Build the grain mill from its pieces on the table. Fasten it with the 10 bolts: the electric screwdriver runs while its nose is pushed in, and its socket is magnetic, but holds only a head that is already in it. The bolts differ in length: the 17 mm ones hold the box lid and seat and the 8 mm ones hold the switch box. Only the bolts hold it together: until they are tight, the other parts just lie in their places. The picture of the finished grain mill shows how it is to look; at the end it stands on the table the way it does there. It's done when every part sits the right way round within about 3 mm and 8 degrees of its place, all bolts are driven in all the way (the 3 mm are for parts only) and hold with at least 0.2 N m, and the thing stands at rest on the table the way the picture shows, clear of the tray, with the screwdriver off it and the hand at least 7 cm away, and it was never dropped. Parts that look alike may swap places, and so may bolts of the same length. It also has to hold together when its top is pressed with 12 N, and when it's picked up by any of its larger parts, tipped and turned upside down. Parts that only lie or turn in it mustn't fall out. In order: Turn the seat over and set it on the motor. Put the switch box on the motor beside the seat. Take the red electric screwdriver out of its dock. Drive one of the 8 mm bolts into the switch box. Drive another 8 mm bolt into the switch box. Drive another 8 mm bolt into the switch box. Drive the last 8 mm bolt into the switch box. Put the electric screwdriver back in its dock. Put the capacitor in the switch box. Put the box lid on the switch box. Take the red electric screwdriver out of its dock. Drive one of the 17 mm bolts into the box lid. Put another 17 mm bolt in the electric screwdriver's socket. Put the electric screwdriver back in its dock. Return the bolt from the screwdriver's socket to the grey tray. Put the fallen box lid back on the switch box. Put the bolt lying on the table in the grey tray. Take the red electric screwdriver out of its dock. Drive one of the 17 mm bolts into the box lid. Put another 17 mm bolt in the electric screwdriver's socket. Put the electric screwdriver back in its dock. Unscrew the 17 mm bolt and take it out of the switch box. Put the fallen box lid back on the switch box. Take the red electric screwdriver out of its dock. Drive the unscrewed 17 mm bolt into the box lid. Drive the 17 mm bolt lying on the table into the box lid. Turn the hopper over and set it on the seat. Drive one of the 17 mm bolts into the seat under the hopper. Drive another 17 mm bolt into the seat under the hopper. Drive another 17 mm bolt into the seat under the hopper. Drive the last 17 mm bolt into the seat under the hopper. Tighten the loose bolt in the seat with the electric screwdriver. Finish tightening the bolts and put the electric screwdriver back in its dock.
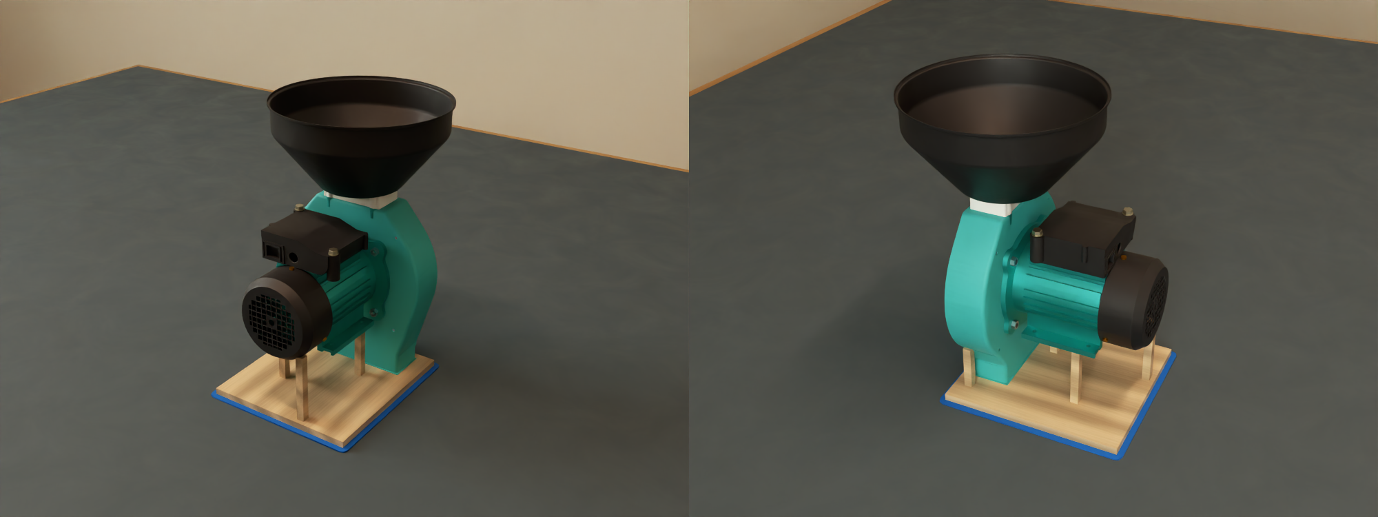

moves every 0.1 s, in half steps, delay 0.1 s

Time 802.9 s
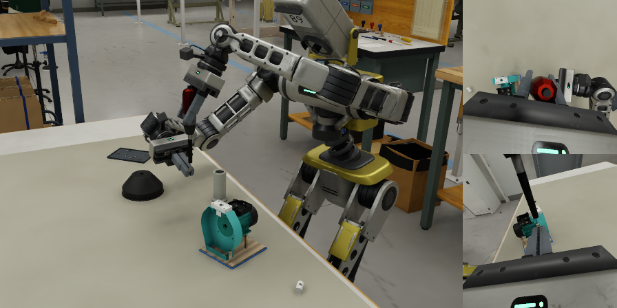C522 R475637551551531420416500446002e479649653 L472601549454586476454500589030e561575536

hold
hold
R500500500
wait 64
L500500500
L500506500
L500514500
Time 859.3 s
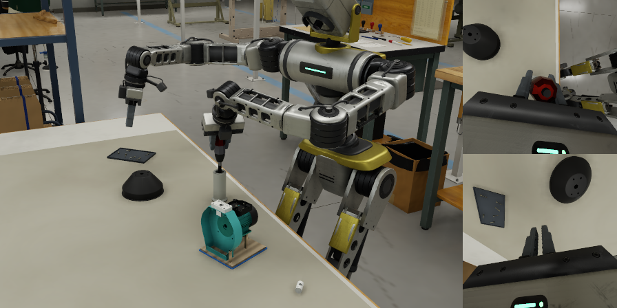C522 R419636640480598496521500402009e469590702 L492643604488586550597500524030e557601535

L502536500
L500526500
L498516500
L498506500
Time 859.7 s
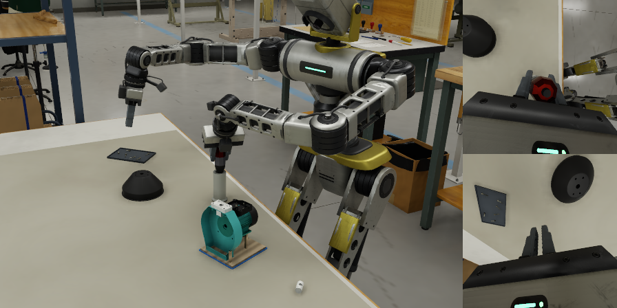C522 R419636640480598496521501402009e469590702 L492650604487586550597500524030e558604536

R500500500 L500502500
hold
hold
hold
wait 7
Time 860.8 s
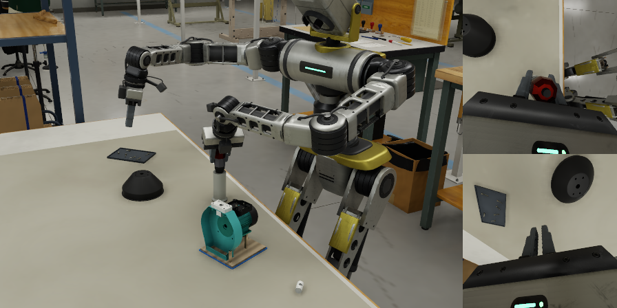C522 R419636640480598496521501402009e469590702 L492650604487586550597500524030e558604536

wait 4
L500500500500500500526
hold
hold
hold
L502496498
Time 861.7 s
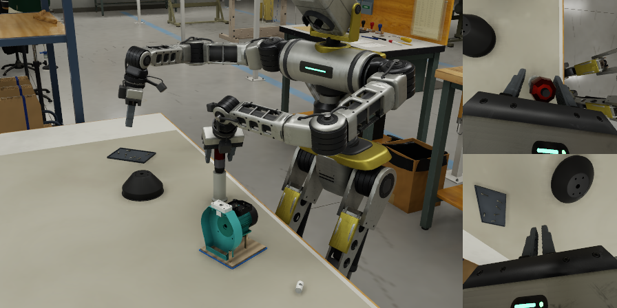C522 R419636640480598496521501402009e469590702 L492650604487586550597500524056e558604536

L503488494
L504476485
L505464475
L507454471
